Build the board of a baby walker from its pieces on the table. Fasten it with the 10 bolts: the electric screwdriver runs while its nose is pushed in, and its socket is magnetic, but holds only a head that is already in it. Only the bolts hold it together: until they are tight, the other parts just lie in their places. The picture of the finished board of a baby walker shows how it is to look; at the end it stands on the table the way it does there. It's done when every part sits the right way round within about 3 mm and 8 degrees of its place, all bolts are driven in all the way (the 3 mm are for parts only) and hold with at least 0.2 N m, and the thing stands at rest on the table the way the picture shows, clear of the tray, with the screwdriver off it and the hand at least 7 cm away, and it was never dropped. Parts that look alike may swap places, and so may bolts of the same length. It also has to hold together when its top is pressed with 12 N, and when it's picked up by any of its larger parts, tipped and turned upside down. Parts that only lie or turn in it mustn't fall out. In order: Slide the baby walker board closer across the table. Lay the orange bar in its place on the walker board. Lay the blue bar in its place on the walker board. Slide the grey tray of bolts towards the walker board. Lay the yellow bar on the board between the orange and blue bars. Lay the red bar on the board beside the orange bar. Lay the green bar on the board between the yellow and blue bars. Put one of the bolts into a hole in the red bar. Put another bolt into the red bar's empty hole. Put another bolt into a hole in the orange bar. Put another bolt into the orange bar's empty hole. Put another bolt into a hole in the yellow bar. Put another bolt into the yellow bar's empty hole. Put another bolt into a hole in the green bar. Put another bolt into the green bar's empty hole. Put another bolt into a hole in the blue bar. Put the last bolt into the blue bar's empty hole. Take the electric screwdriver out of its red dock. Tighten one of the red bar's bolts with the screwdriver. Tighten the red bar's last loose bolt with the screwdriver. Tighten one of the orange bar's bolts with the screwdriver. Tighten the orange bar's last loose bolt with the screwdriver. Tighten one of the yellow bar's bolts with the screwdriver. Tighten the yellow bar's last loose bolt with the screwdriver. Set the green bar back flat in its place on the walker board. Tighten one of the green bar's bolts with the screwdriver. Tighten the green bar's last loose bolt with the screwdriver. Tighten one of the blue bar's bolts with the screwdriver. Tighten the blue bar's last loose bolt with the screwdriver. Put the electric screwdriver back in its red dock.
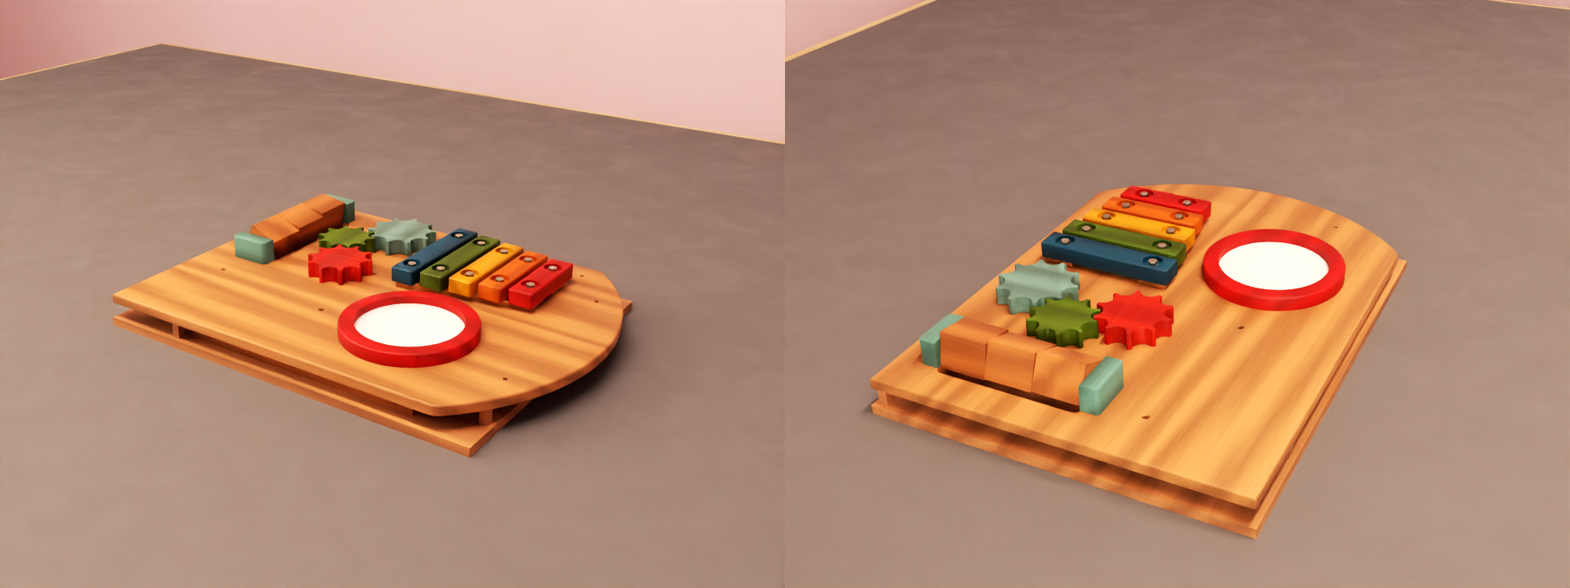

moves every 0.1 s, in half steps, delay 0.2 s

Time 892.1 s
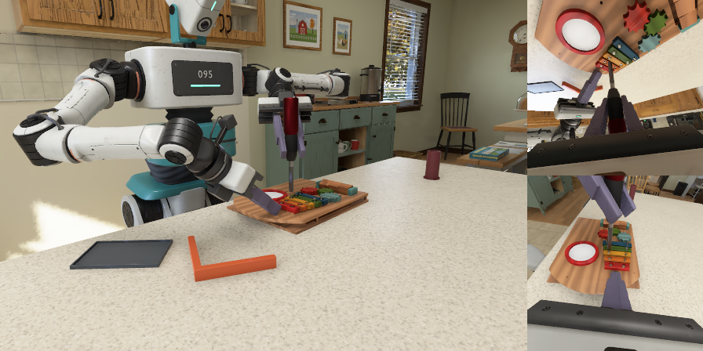C514 R505561420560564548563499423000e393520412 L515534430508558419600499509029e560496540

hold
hold
hold
hold
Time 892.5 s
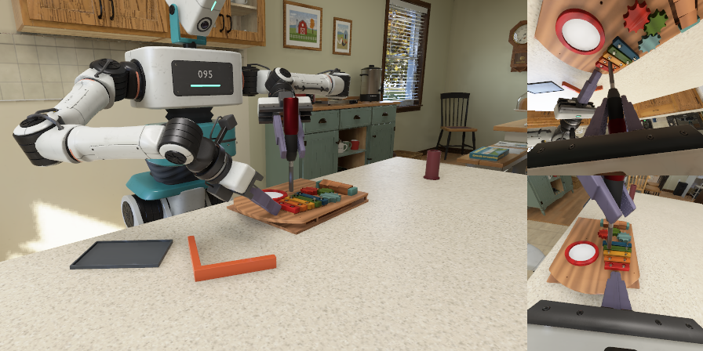C514 R505561420560564548563499423000e393520412 L515534430508558419600499509029e560496540

hold
hold
hold
hold
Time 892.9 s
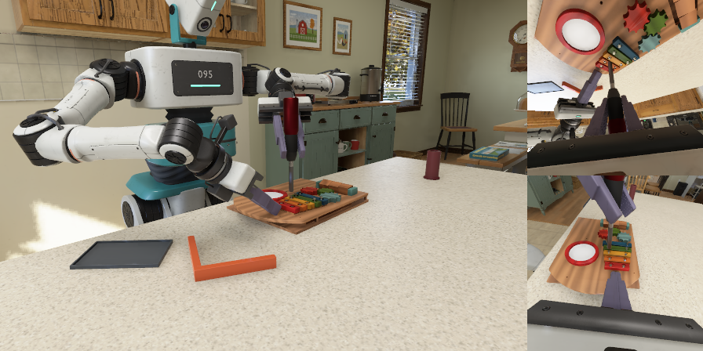C514 R505561420560564548563499423000e393520412 L515534430508558419600499509029e560496540

hold
hold
hold
hold
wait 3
